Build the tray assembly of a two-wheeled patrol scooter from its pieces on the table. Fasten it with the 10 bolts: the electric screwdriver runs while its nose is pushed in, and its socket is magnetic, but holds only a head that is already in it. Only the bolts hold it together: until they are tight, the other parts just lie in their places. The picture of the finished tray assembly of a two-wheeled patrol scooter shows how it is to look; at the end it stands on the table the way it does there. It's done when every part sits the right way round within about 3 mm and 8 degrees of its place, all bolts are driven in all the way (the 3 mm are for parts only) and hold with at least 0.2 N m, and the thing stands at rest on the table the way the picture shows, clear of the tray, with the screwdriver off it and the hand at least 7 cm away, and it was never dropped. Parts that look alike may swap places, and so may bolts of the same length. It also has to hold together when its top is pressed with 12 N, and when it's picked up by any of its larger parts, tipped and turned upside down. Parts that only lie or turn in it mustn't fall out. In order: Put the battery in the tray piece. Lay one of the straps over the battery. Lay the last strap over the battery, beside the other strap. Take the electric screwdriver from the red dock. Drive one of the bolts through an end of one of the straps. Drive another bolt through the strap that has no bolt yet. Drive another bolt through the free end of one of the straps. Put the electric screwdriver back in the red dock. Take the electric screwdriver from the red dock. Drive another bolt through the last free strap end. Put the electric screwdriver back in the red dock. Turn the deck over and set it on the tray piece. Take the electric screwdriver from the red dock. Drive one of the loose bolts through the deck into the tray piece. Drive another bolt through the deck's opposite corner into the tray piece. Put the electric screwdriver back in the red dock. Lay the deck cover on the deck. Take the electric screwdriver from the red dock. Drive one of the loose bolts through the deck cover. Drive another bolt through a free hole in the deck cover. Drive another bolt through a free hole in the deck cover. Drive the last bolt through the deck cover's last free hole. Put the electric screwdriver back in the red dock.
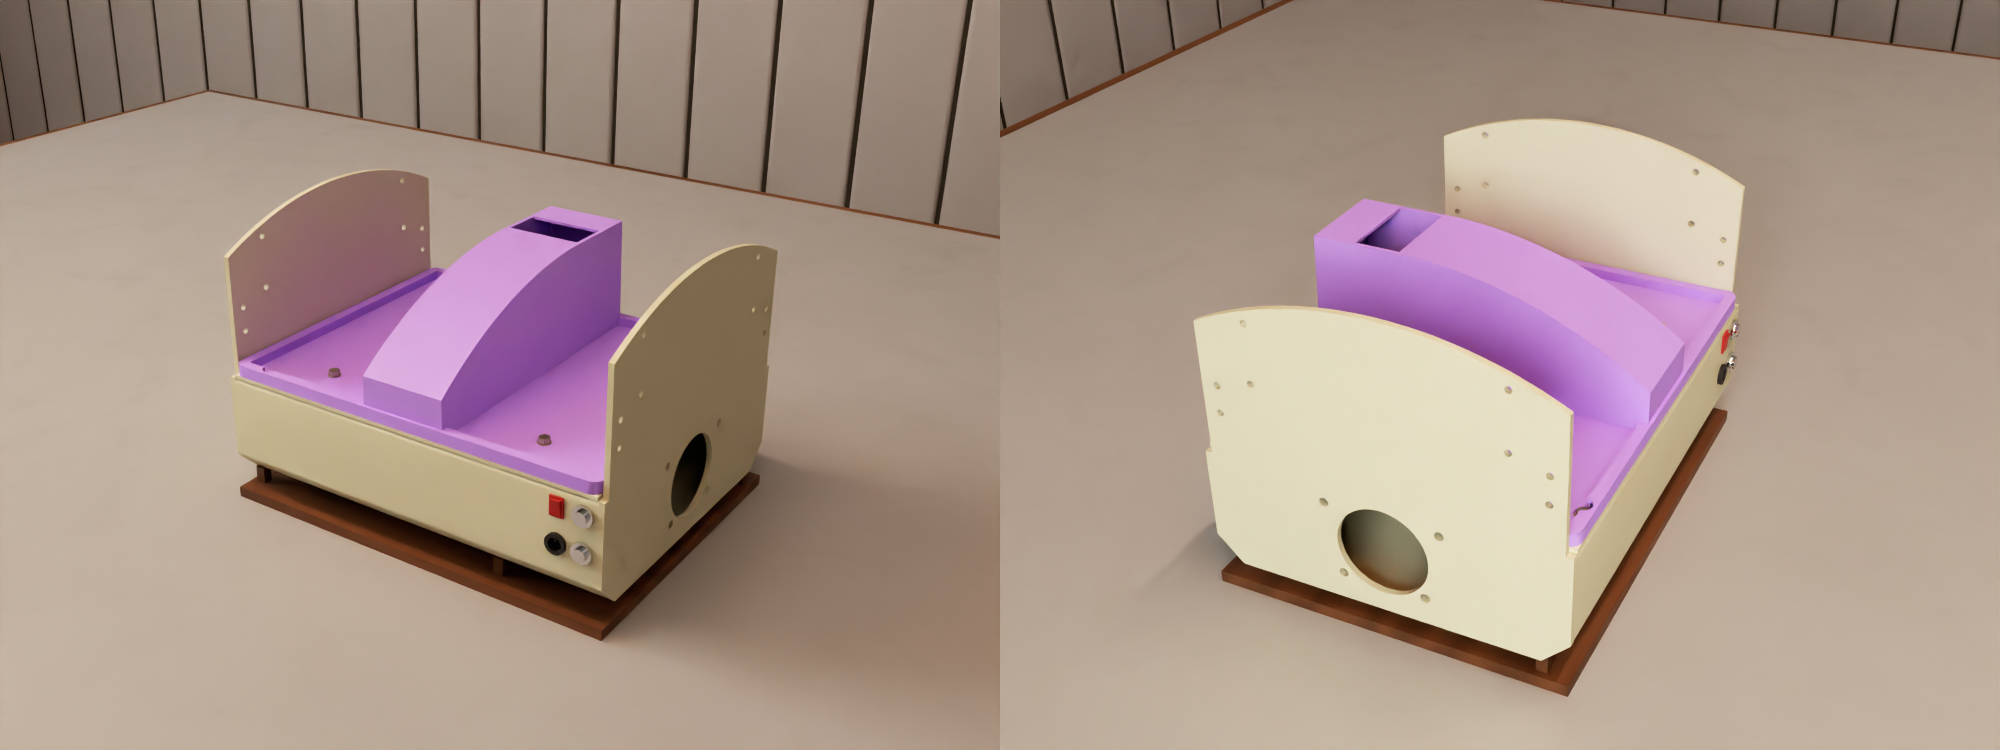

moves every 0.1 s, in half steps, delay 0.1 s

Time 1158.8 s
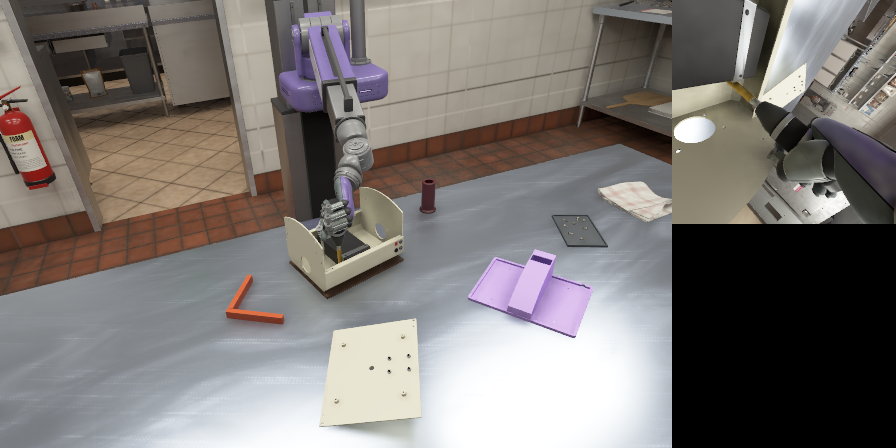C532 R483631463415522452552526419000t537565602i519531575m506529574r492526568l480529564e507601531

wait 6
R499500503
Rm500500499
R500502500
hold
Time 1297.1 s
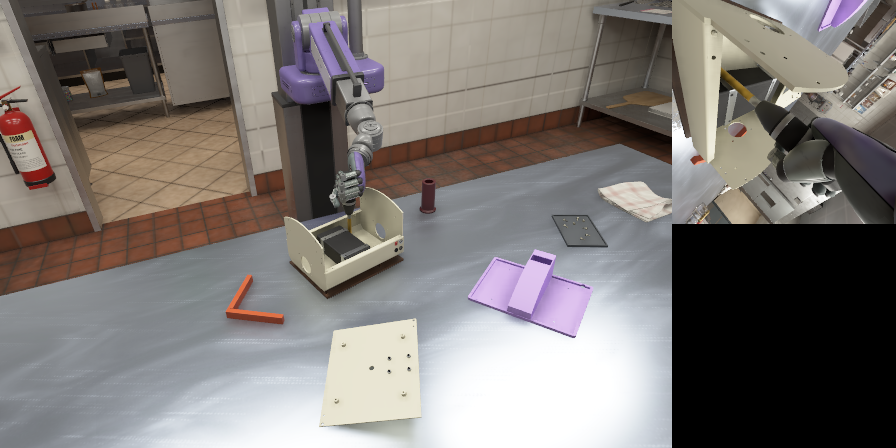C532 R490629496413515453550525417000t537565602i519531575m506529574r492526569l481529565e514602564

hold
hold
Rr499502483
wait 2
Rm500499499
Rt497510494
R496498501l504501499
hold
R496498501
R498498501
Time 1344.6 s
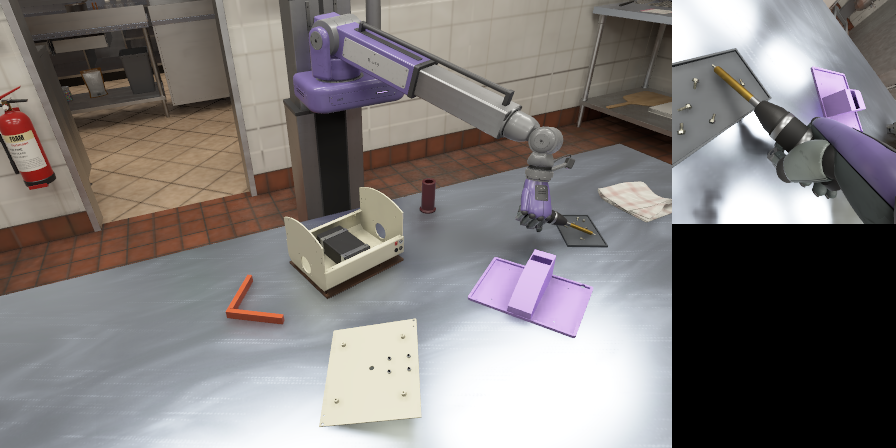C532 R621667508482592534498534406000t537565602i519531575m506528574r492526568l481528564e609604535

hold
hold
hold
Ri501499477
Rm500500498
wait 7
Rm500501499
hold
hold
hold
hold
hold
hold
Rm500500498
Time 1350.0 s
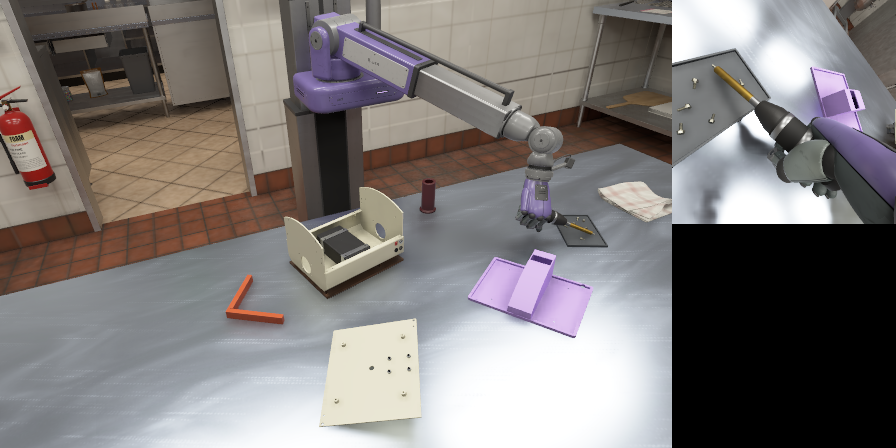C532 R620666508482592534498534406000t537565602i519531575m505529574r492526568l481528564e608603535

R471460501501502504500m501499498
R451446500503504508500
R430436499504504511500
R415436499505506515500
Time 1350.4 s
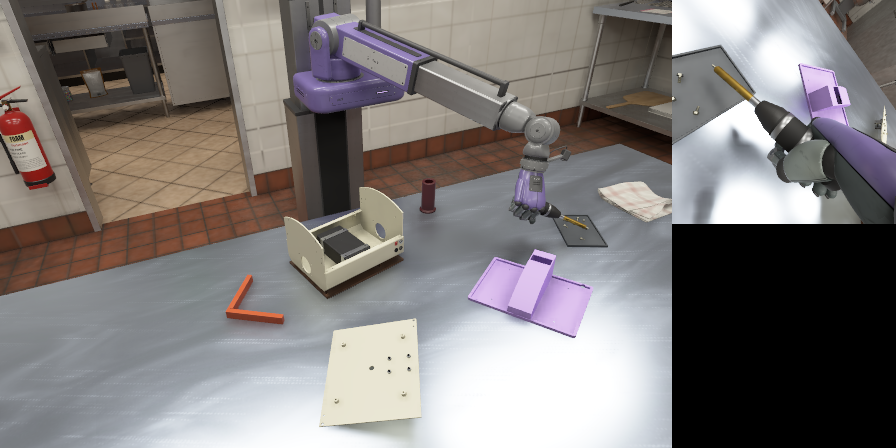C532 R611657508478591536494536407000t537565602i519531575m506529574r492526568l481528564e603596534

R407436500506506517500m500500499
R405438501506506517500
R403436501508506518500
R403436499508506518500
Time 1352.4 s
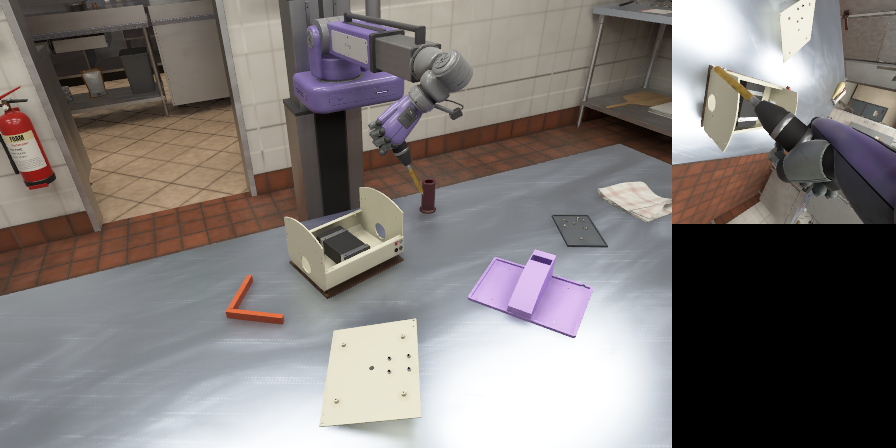C532 R517598505442551564449539423000t537565602i519531575m506529574r492526568l481528564e548559518

R422468493504504518500
R423482492504504518500
R421500491506506517500
R418514490508506518500m500501498
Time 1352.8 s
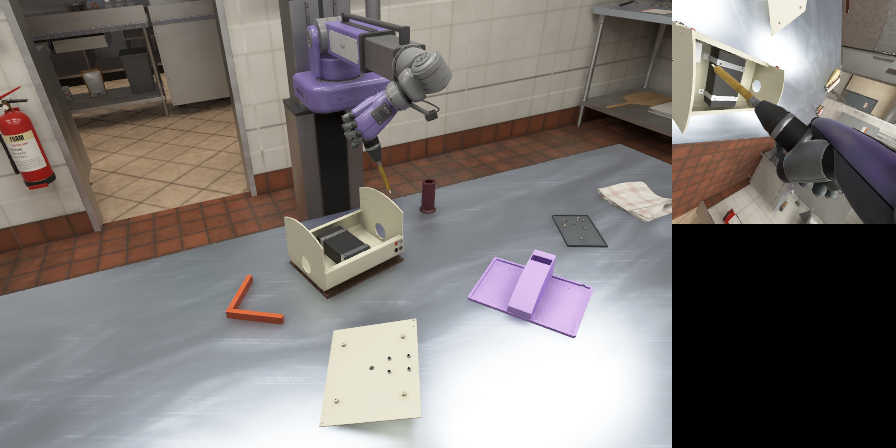C532 R502594504439542568442535427000t536565602i519531575m506529574r492526568l481528564e539560514

R416526488508506518500t497510494i500499477
R416532488506506519500
R414536489506506519500
R418534490506506517500m500500499
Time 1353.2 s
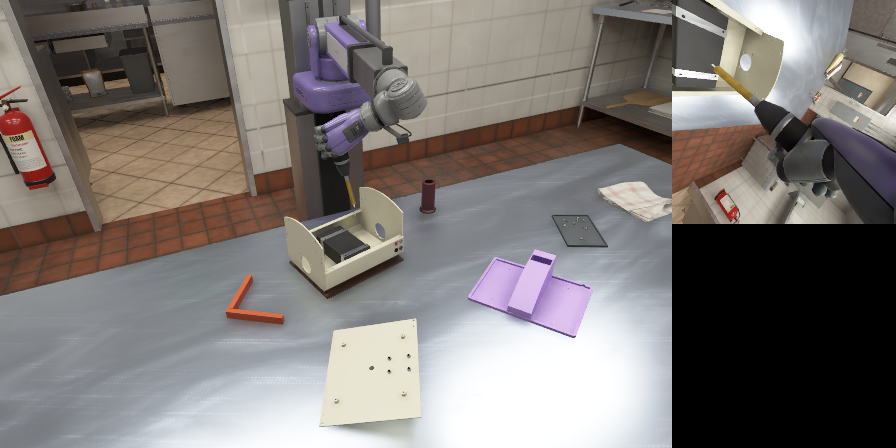C532 R485600502438529573434531432000t536565602i519531575m506529574r492526568l481528564e527571508

R427532491505504515500
R440532491503504514500
R453532493501502510500
R465536495502502506500t498510493
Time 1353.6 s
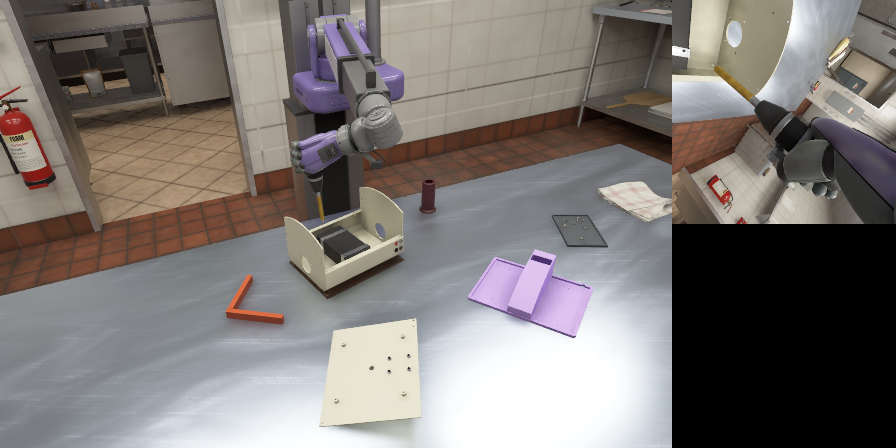C532 R472606500439520576428527435000t536565602i519531575m506529574r492526568l481528564e518581504

R478538499501500504500
R489542499m500499499
R496542501
R499544503
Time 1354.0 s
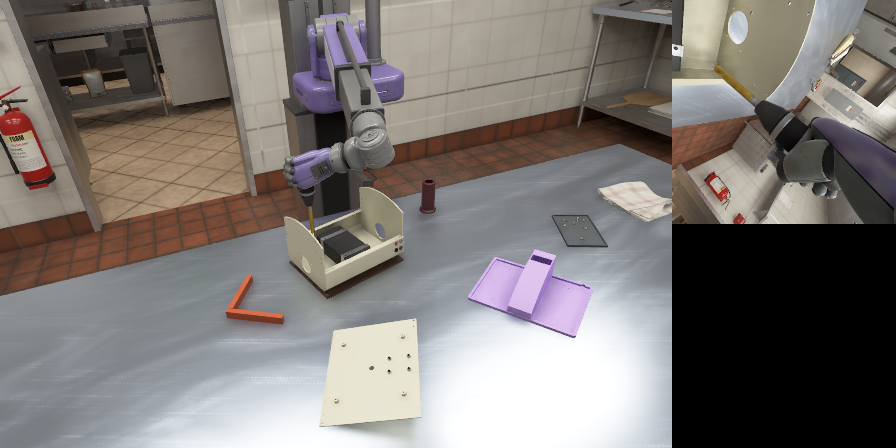C532 R469615499438518577428526436000t537565602i519531575m506529574r492526568l481528564e516590503

R499538503
R501534502i501499477
R500524500
R500514500
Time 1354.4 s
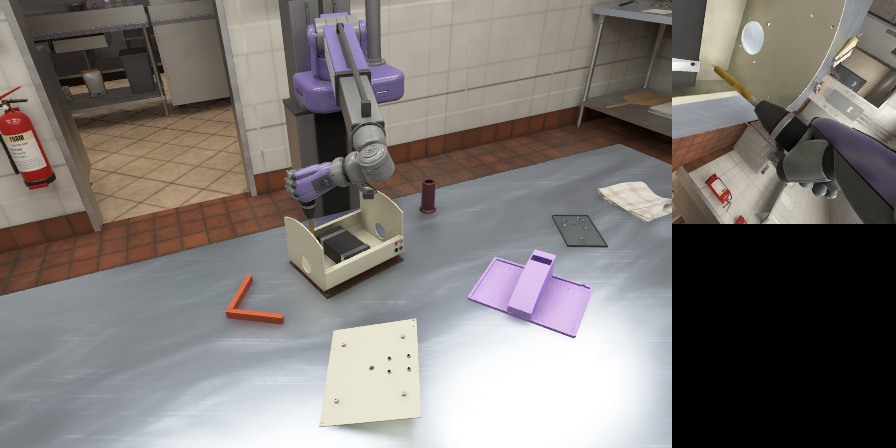C532 R470622499438518577428526436000t537565602i519531575m506529574r492526568l481528564e516596503

R499506503
Rm500500499
hold
R498496501497500499500
hold
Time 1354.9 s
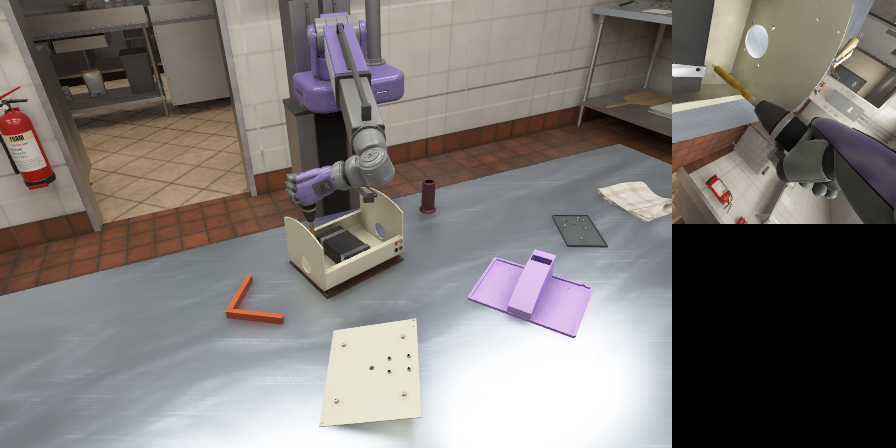C532 R469623499438518577428526436000t537565602i519531575m506529574r492526568l481528564e516597503

hold
R501498502
hold
Rt497509494
hold
Rm500501499
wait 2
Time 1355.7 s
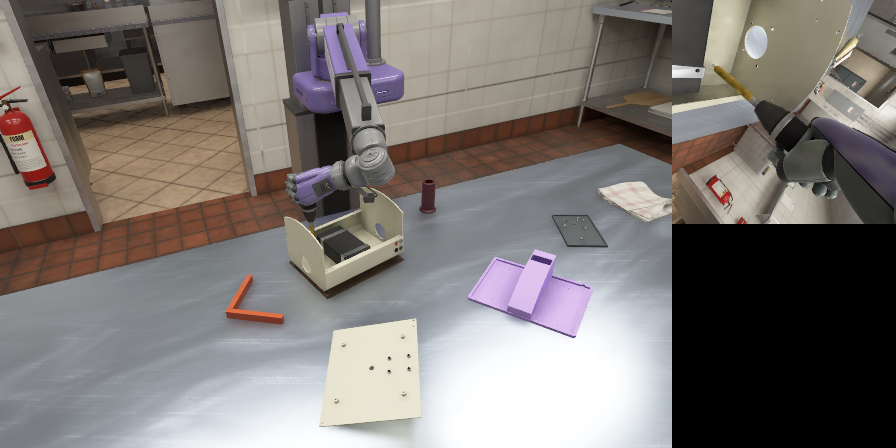C532 R470623499438518577428526436000t537566601i519531575m506529574r492526568l481528564e516597503

Ri500499477
hold
hold
hold
Rt496509495m500500498
hold
hold
Rm500499499
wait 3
Rt497510494
hold
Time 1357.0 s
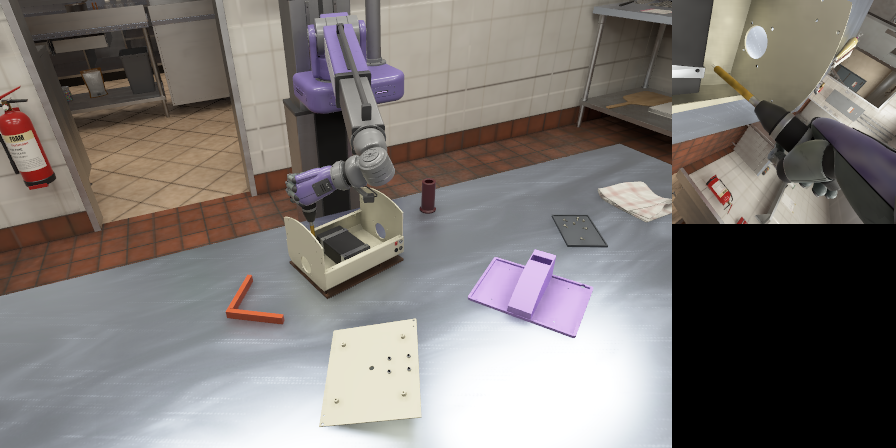C532 R470623499438518577428526436000t536565602i519531575m505529574r492526568l481528564e516597503

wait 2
Ri501499477
Rt498510494
hold
Rm500500498
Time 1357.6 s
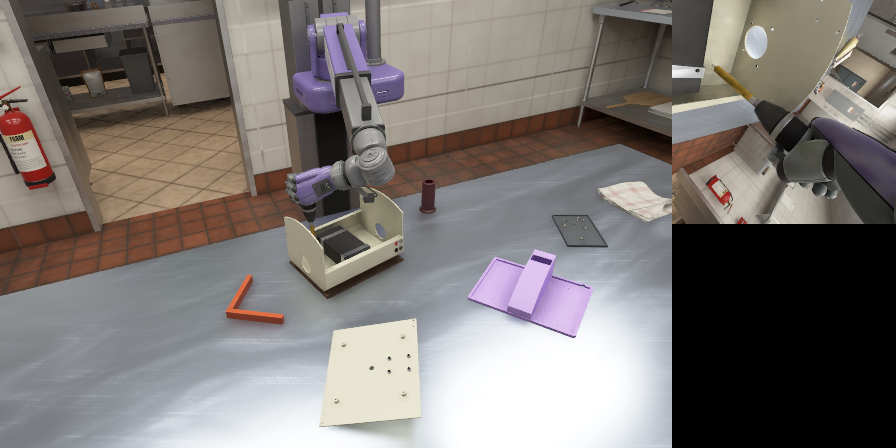C532 R470623499438518577428526436000t537565603i519531575m505529574r492526568l481528564e516597503

hold
Rt497510493
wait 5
Rm500500499
hold
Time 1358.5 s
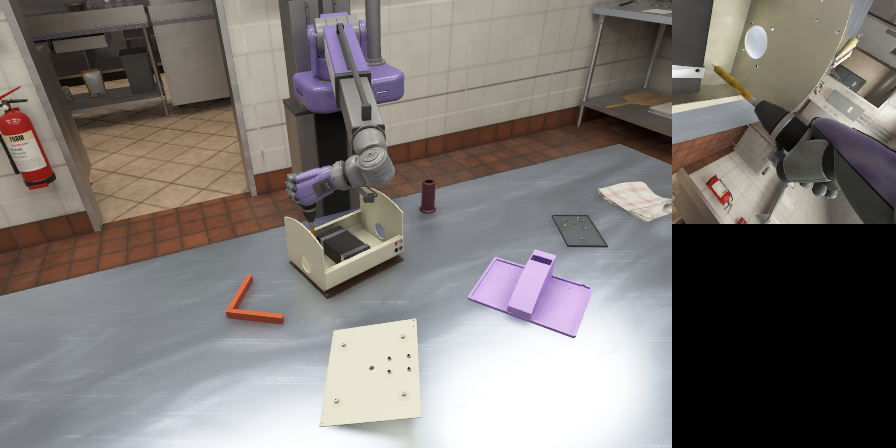C532 R470623499438518577428526436000t537565602i519531575m505529574r492526568l481528564e516597503

hold
hold
hold
hold
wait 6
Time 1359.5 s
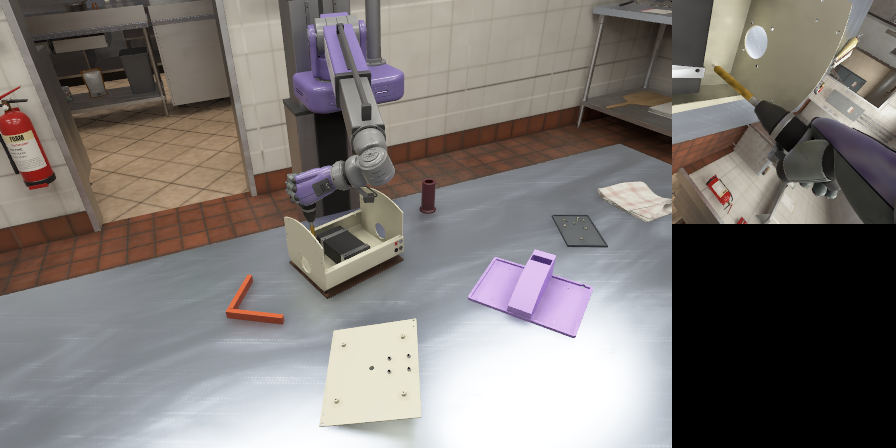C532 R470623499438518577428526436000t537565602i519531575m505529574r492526568l481528564e516597503

hold
Ri500499477m500501499
hold
hold
Rm500500499
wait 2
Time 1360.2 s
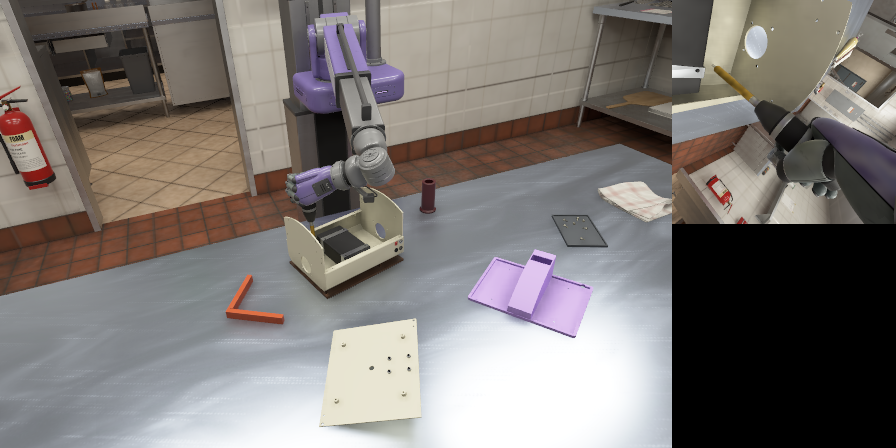C532 R470623499438518577428526436000t537565602i519531575m505529574r492526568l481528564e516597503

hold
hold
hold
Rm500499499
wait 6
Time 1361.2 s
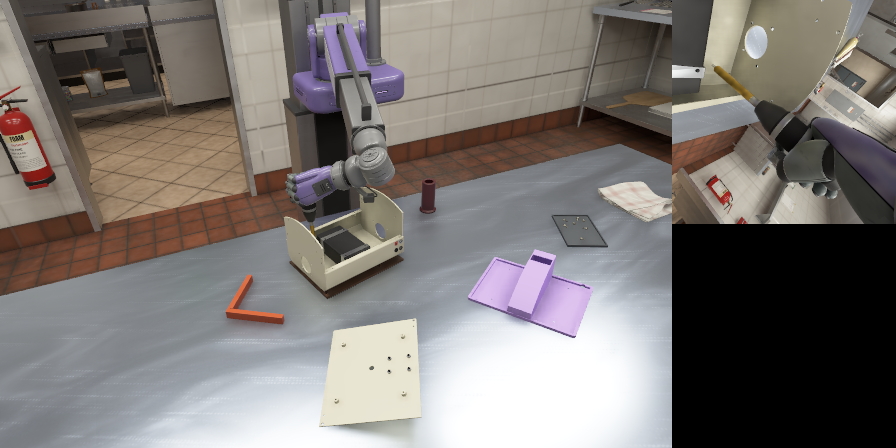C532 R470623499438518577428526436000t537565602i519531575m505529574r492526568l481528564e516597503

R499498503i501499477
R501500504m500500499
R504504505
R506506506
R506506506
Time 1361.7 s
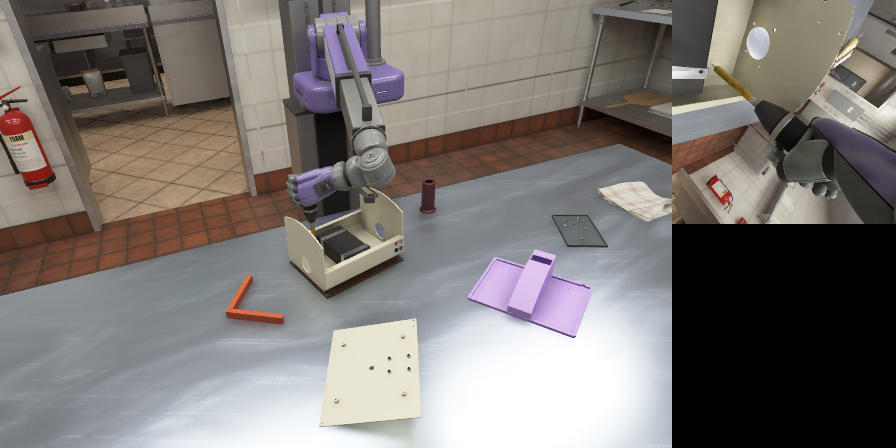C532 R470625500438518577428526436000t537565602i519531575m505529574r492526568l481528564e517598504

R506506506
R506506506r499503485
R506506506
R506506506
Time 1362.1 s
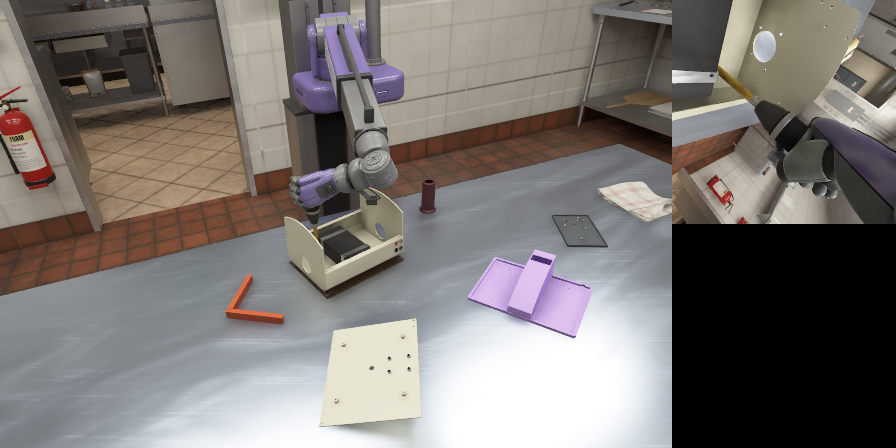C532 R472626501438518576428526436000t537565602i519531575m505529574r491526568l481528564e518599504

R506508504
R504508505
R503508503
R501506502
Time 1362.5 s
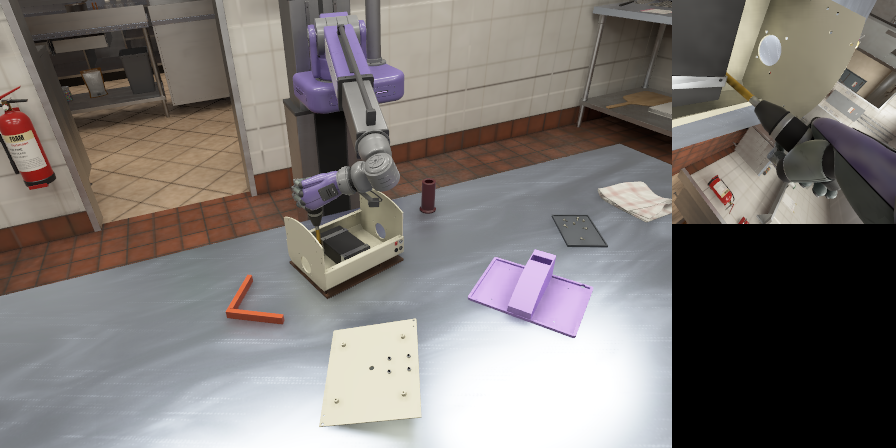C532 R473628501438518576428526436000t537565602i519531575m505529574r491526568l481528564e519601505

R500506500r500503485
R498506501
R499506503m500501498
R499496503
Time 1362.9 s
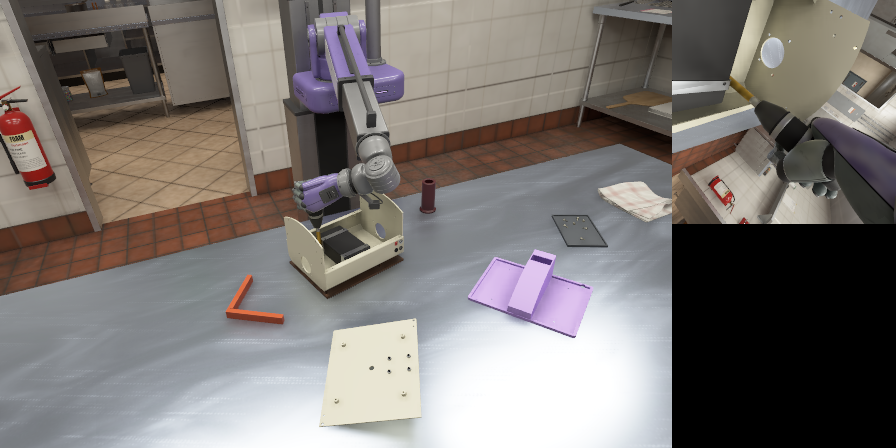C532 R473630501438519576428526436000t537565602i519531575m505529574r492526568l481528564e519602505

Ri500499477
Rm500500499
hold
hold
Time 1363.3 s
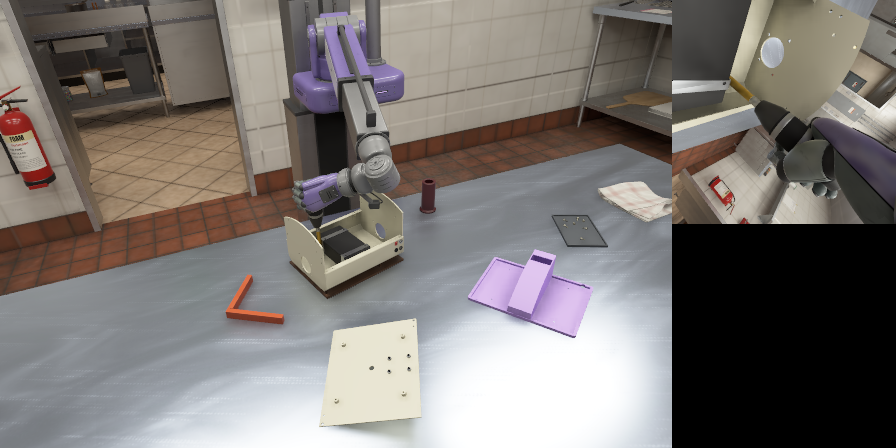C532 R473629501438519577428526436000t537565602i519531575m505529574r492526568l481528564e519602505

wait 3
Rt496509494
hold
R499498503
R499500504
Rm501499499
hold
R497500503i501499477
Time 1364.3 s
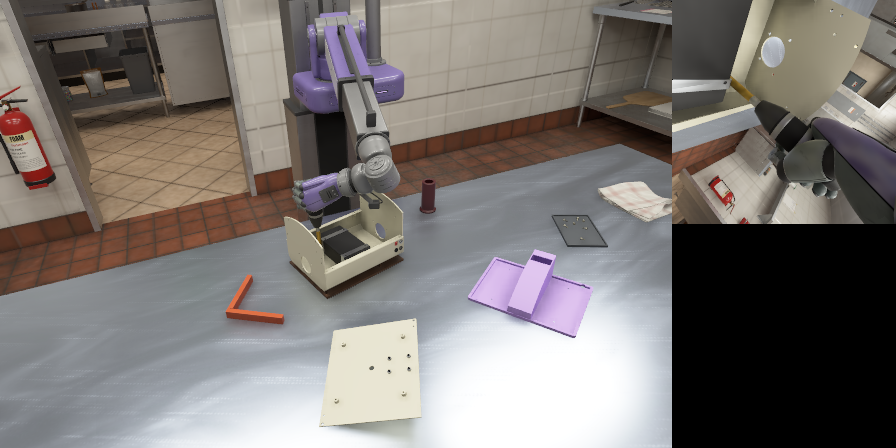C532 R473629502438519576428526436000t536566601i519531575m506529574r492526568l481528564e519602505

R496498501
Rm500500499
R497498499t498509495
hold
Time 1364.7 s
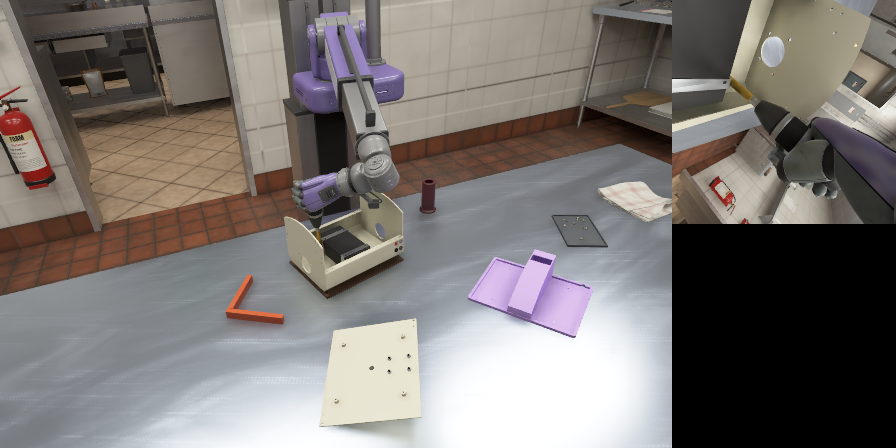C532 R472629502438519576428526436000t536566601i519531575m506529574r492526568l481528564e518602505

R499498498m499500499
hold
R502498499
R503500501
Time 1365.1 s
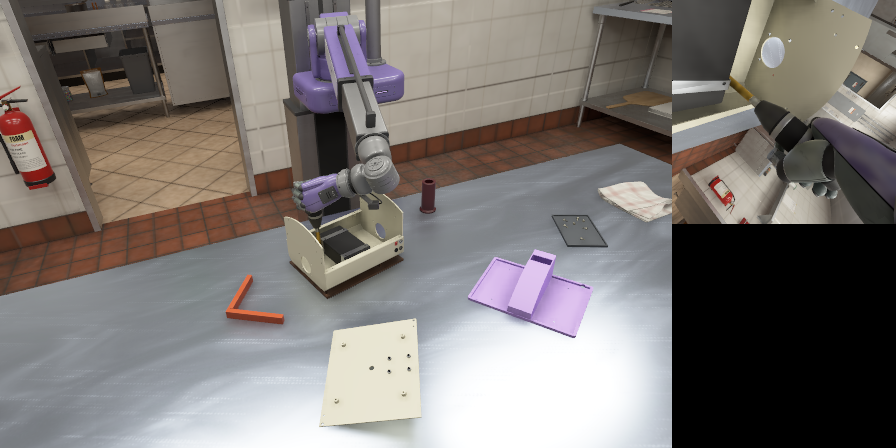C532 R472630501438519577428526436000t537565602i519531575m505529574r492526568l481528564e519602505

hold
R501498504
R501498504
R499498504
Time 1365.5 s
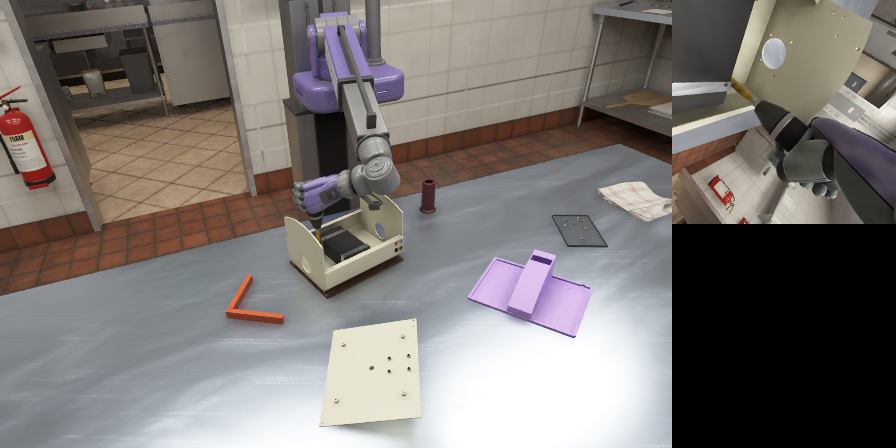C532 R473630501438518577428526436000t537565602i519531575m505529574r492526568l481528564e519603505

R499500504
R497500503
Rm501500498
R498498501
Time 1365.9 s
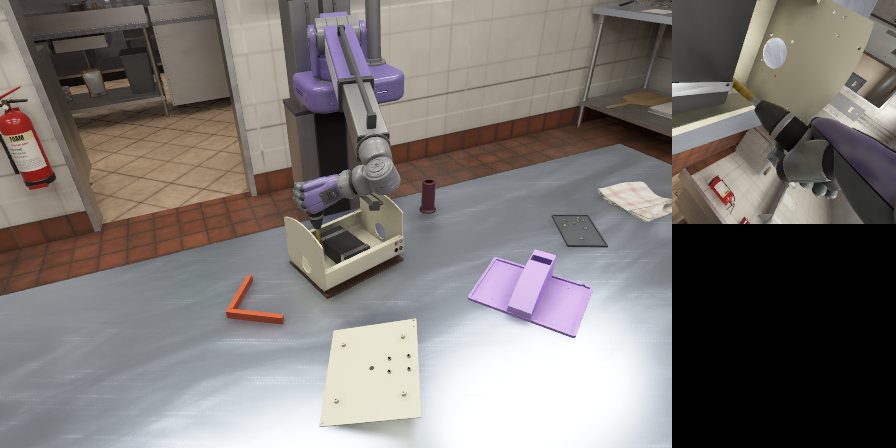C532 R473630502438519577428525436000t537565602i519531575m505529574r492526568l481528564e519603505

hold
hold
Rm500500499
hold
hold
hold
Rt497510493
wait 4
Rt497509494
R497500499
R498498494m499500499
hold
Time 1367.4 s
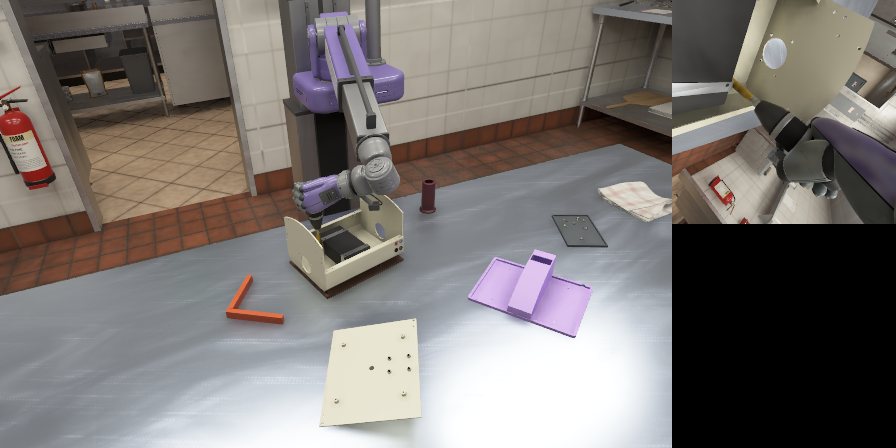C532 R473630501438519576428526436000t537566601i519531575m506529574r492526568l481528564e519603504

R501498497
R503500501
hold
R501498504r500503486
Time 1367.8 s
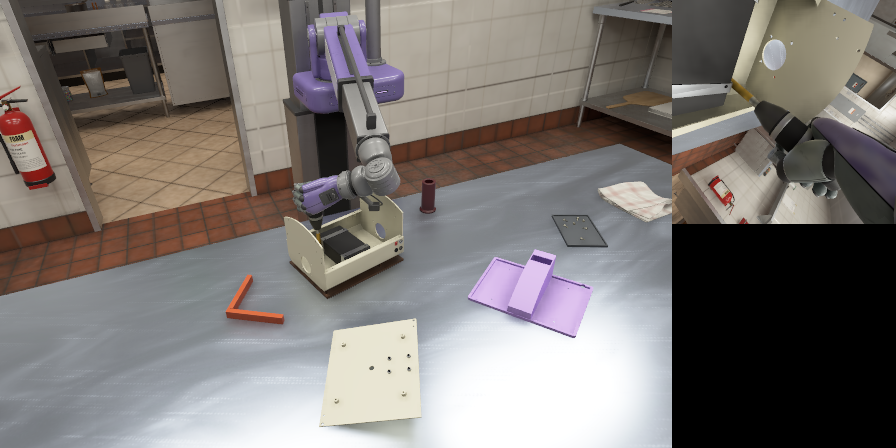C532 R473630501438518576428526436000t537566601i519531575m505529574r492526568l481528564e519603504

R499498504m501500499
R497498505
R497498505
R495500504i500499477
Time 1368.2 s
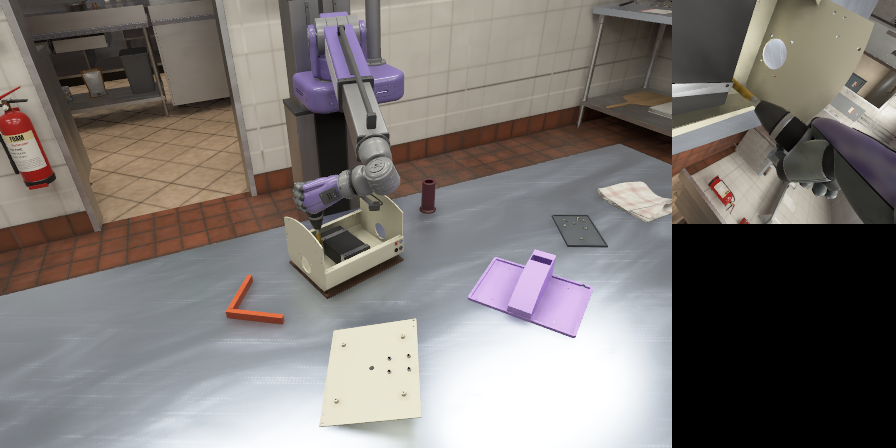C532 R473630502438519576428526436000t537566601i519531575m506529574r492526568l481528564e519603505

R494498502
hold
R496498499
R497498497r500503485
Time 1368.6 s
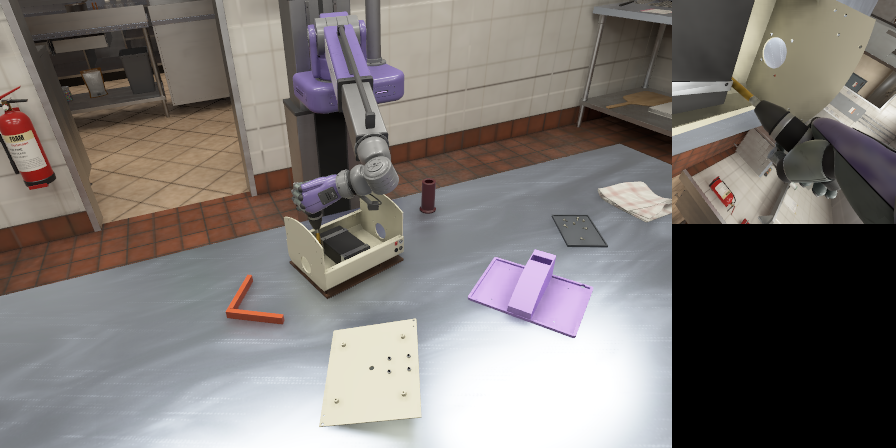C532 R472631502438519576428526436000t537566601i519531575m506529574r492526569l481528564e518603505

R499498496
R501498496
R503498497
R502498499
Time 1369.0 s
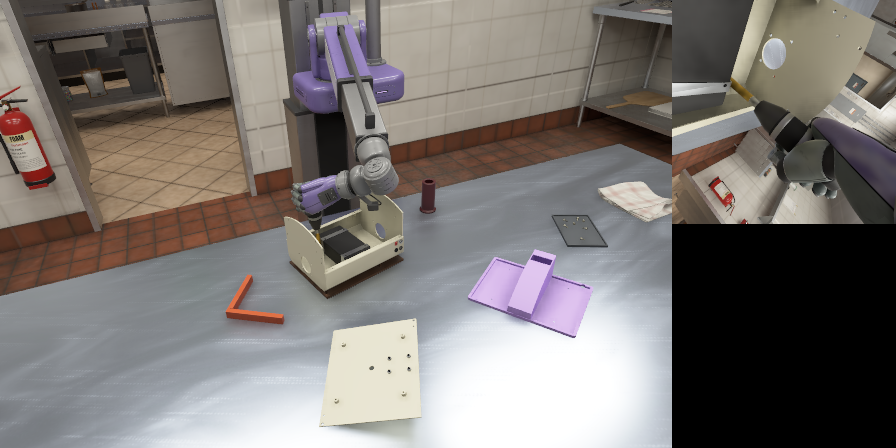C532 R472630501438519576428527436000t536566601i519531575m506529574r492526568l481528564e518603504

R501500504
hold
R501498504
Ri501499477
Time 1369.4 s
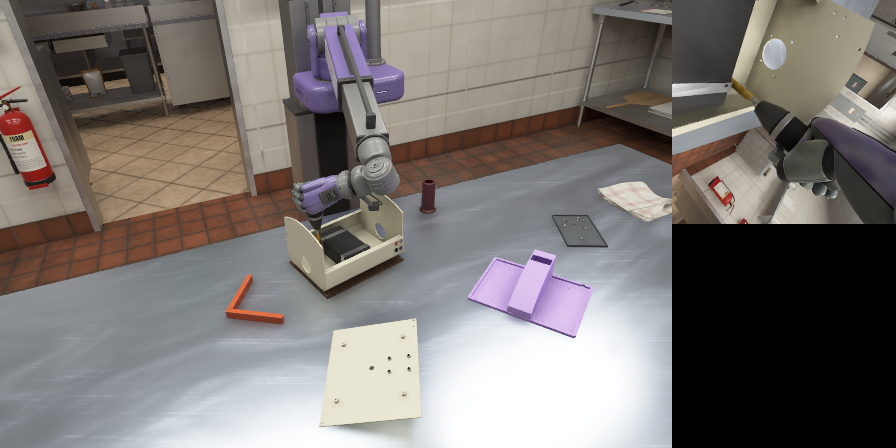C532 R472630501438519576428526436000t536566601i519531575m506529574r492526568l481528564e519603505

hold
R498498501
hold
Rm499500499
hold
hold
Rm500500499
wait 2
Rr499502485
Rm501500499
R499500503
R499502503
hold
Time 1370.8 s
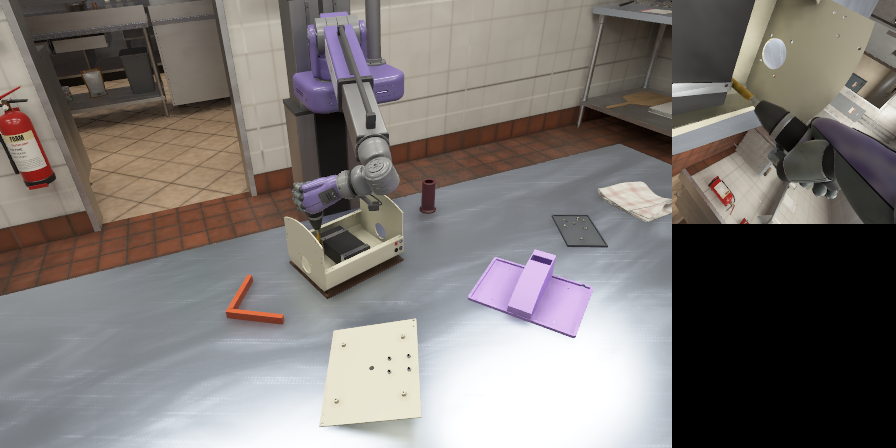C532 R472631501438519576428526436000t536566601i519531575m506529574r491526568l481528564e519603505

R498504501r500502485
hold
hold
hold
hold
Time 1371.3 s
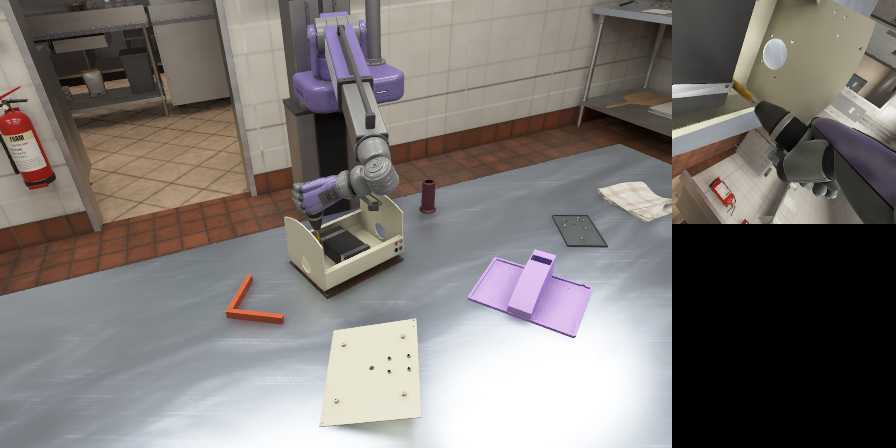C532 R472631501438520576428526435000t536566601i519531575m506529574r491526568l481528564e518603505

Rm500500499
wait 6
R501502502
R499504503
hold
R498502501m499500499r501502485
hold
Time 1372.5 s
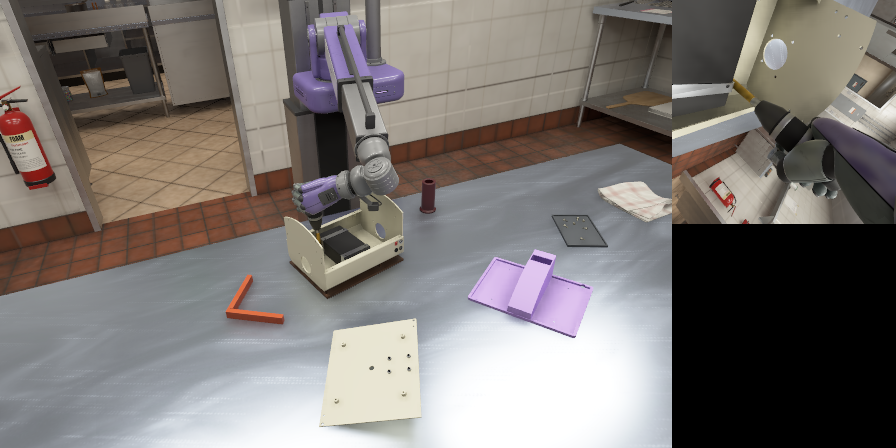C532 R472631502438520576428526435000t536566601i519531575m506529574r491526568l481528564e518603505

R500502500
Rm500500499
hold
hold
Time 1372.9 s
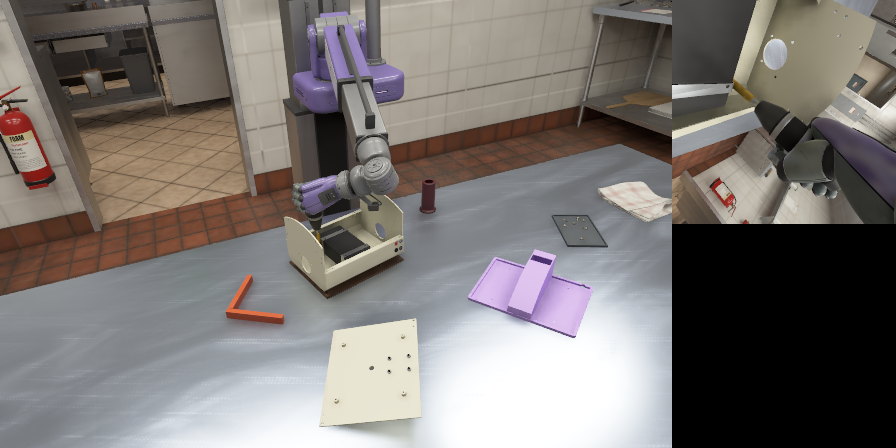C532 R472631502438520576428526435000t536566601i519531575m505529574r492526568l481528564e518603505

R500504500m501500499r500502485
hold
hold
hold
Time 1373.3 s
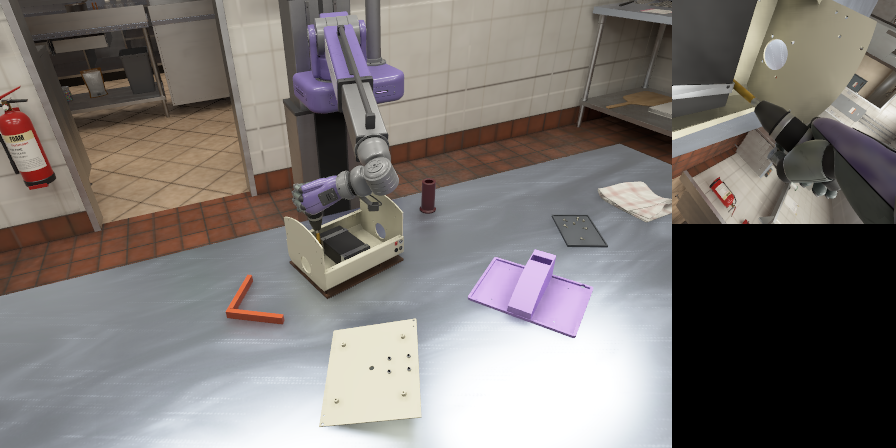C532 R472631502438520576428526435000t536566601i519531575m506529574r492526568l481528564e518603505

hold
hold
hold
hold
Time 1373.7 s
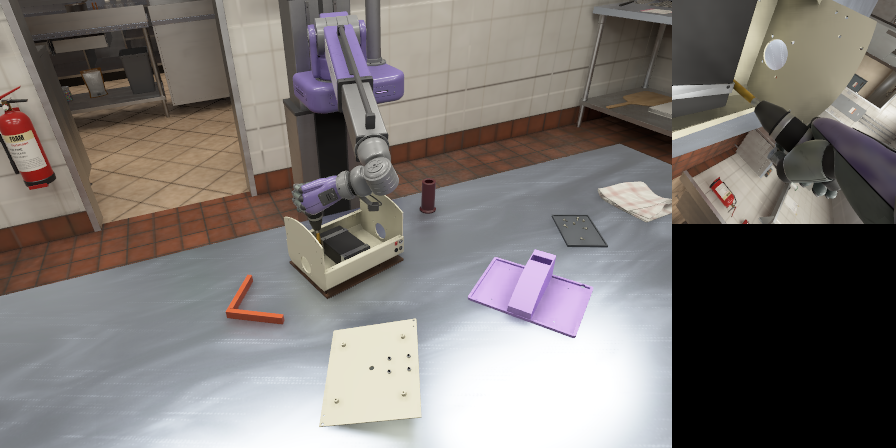C532 R472631502438520576428526435000t536566601i519531575m506529574r492526568l481528564e518603505

hold
hold
hold
hold
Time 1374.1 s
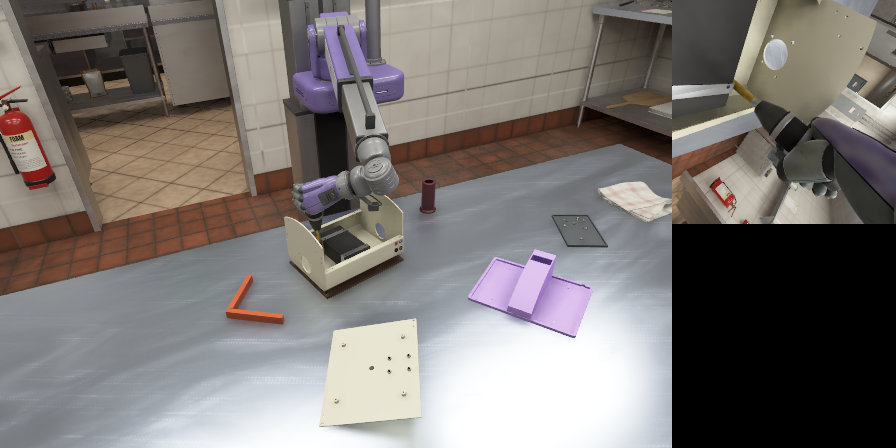C532 R472631502438520576428526435000t536566601i519531575m506529574r492526568l481528564e518603505

hold
hold
Rr499502485
hold
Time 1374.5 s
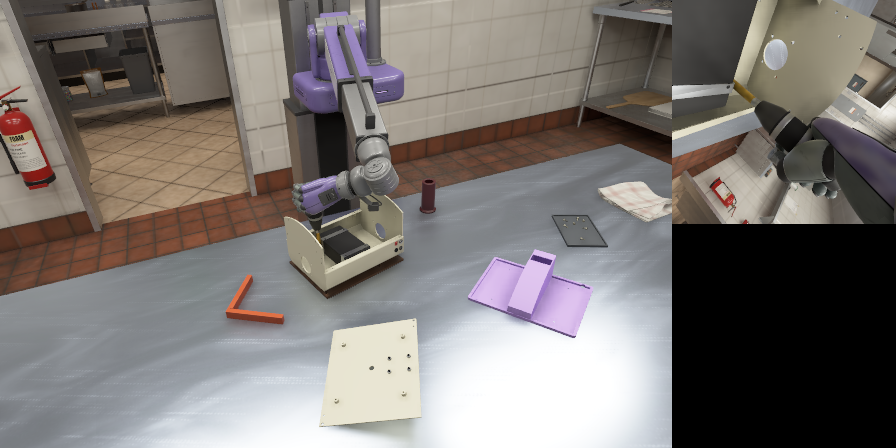C532 R472631502438520576428526435000t536566601i519531575m506529574r492526568l481528564e518603505

hold
Rm499500499
hold
hold
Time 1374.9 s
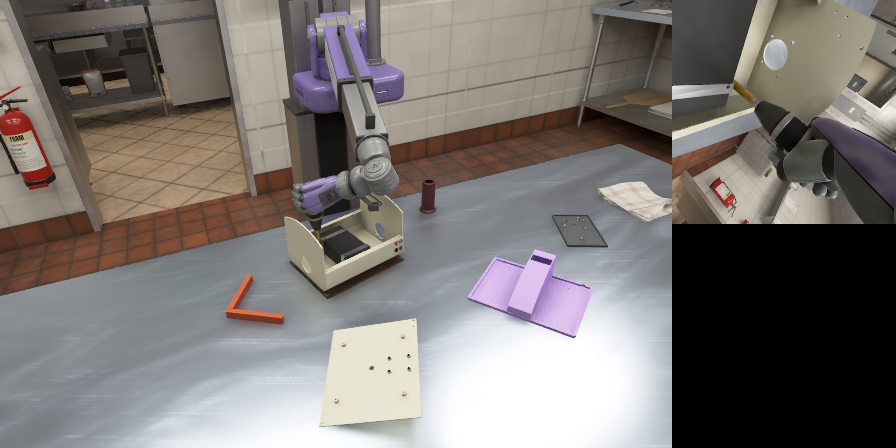C532 R472631502438520576428526435000t536566601i519531575m505529574r491526568l481528564e518603505

R498504501m500500499
Rr500502484
hold
R500502500m501500499
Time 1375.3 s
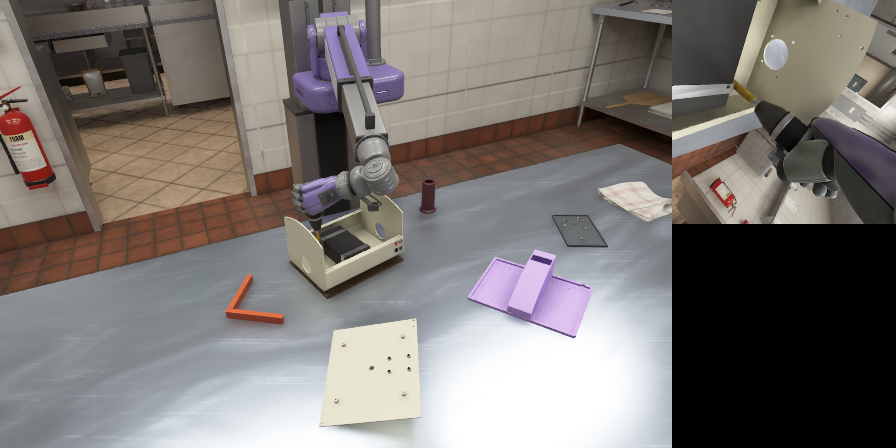C532 R472632502439520576428526435000t536566601i519531575m505529574r491526568l481528564e518603505

hold
hold
R500504500t498509495
hold
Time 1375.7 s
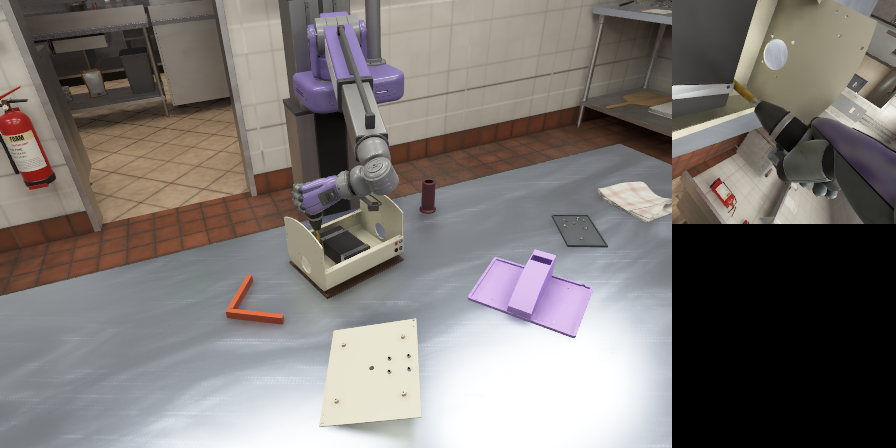C532 R472631502439520576428526435000t536566601i519531575m506529574r491526568l481528564e518603505

hold
hold
hold
hold
